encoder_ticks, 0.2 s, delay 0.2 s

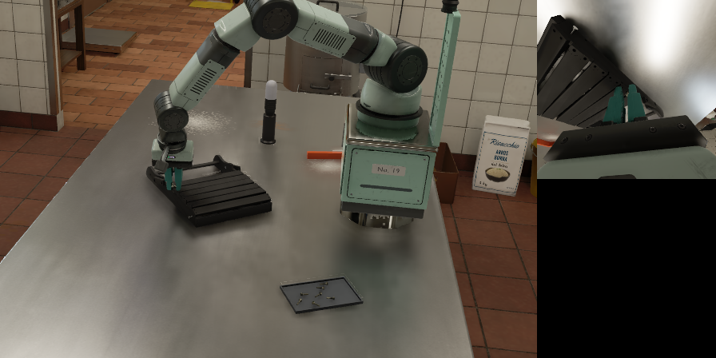R joints -34 62 -20 90 2 36 105, 507 85 62, 3 -30 -95, 99 11 0, 11. Camera 143 1740 874, 7 -90 -42, -99 -11 6
1665,2749,1816,3067,2069,2455,3241,11

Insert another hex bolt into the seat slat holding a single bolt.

1633,2693,1833,3071,2016,2528,3154,11
